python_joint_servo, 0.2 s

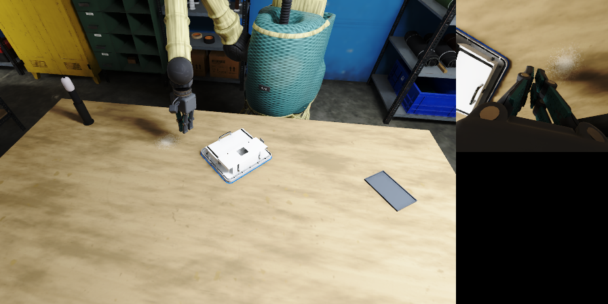R joints 154 15 22 114 -33 -47 45, 662 -134 108, 6 -2 -100, -13 -99 1, 6. Torso joints 395. Base. Camera 1216 382 750, -59 -34 -73, -50 87 -1
arm.servo_j([2.694, 0.253, 0.390, 1.997, -0.581, -0.820, 0.788])
arm.gripper.move(0.006)
torso.move(0.395)
base.move(0.000, 0.000, 0.000)

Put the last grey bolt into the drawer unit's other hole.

arm.servo_j([2.667, 0.272, 0.469, 1.997, -0.600, -0.862, 0.562])
arm.gripper.move(0.000)
base.move(0.000, 0.000, 0.001)
